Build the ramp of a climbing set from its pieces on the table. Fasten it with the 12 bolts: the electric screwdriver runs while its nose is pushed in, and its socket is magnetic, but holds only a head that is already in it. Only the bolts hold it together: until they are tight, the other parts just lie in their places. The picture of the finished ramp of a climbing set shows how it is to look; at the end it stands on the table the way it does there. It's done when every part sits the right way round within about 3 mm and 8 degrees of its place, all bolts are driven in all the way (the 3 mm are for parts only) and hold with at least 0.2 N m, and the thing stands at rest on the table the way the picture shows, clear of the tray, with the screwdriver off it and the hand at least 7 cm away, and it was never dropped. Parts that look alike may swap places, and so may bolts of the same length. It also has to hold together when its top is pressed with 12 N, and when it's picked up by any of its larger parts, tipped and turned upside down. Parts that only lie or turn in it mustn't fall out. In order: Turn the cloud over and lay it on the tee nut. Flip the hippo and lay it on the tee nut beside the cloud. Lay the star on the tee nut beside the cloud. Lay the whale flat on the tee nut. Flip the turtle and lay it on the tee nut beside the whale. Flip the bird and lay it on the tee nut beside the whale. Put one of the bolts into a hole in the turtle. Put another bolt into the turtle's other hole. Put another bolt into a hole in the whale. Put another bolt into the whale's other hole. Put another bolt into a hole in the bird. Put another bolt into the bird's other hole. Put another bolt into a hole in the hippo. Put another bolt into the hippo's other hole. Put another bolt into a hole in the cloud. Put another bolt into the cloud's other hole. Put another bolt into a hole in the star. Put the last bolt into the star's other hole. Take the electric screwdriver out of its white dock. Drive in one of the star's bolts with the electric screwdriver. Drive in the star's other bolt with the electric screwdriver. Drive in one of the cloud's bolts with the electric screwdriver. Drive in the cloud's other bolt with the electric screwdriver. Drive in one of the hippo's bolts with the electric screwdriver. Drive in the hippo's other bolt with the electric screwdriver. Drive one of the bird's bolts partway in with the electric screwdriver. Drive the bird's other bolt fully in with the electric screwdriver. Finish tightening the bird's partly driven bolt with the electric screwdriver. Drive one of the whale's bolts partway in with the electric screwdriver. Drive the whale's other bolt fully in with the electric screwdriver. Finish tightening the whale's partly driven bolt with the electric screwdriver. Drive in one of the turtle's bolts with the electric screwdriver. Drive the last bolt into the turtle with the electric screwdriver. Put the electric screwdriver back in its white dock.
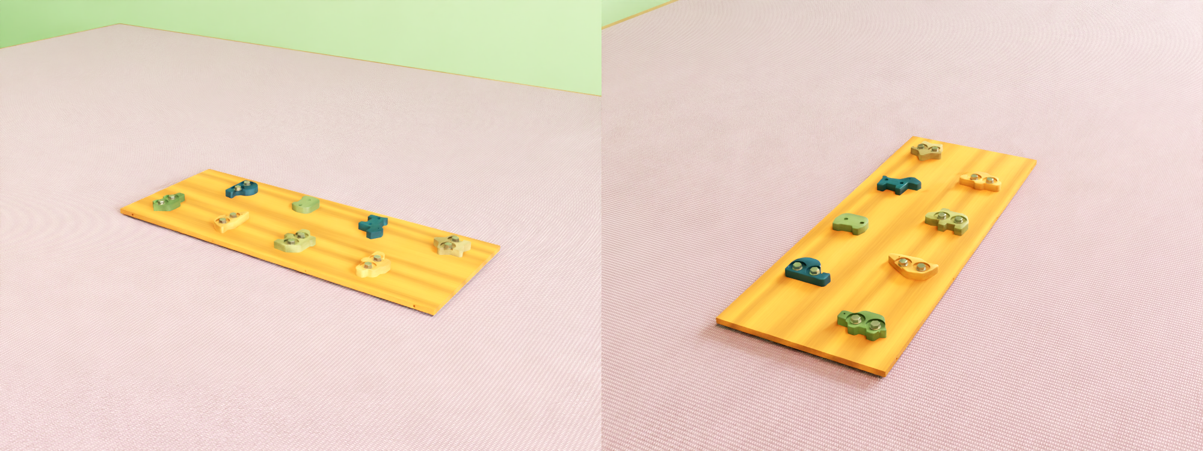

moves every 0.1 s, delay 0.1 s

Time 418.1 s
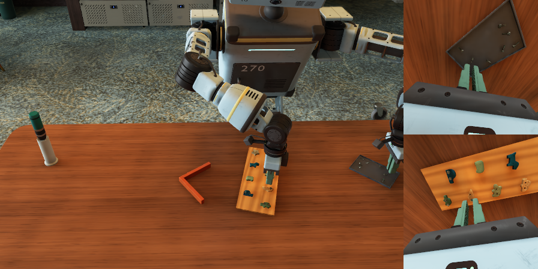C538 R552711451500600500524500597012e490630489 L663718469509600499504500600008e695639533

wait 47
L500502500
L500505500
L500508500
L500510501
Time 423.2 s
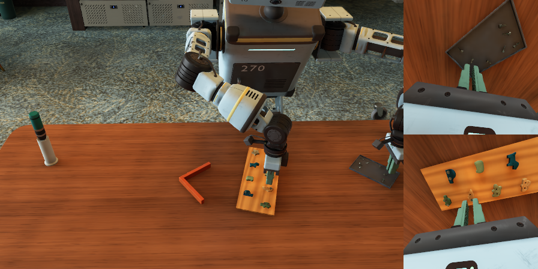C538 R552712451500600500524500597012e490630489 L663718469509600499504500600008e695639533

L500510501
L500508501
L500505500
hold
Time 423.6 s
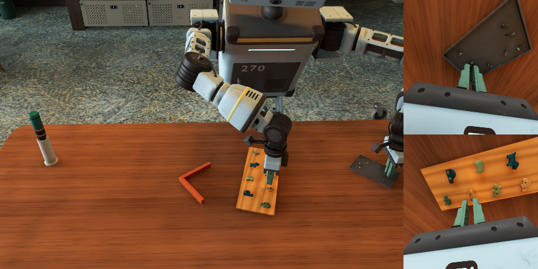C538 R552712451500600500524500597012e490630489 L663722470509600499504500600008e695641532

L500501499
hold
hold
L500501500
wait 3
L500501500500500500497
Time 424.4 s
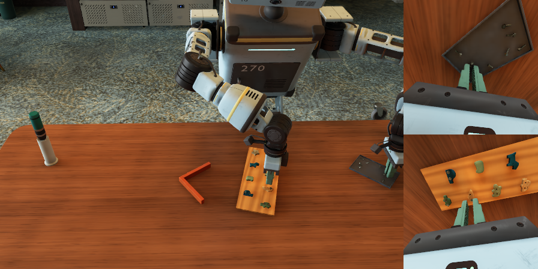C538 R552712451500600500524500597012e490630489 L663723470509600499504500600008e695641532

hold
hold
hold
L500501500500500500497
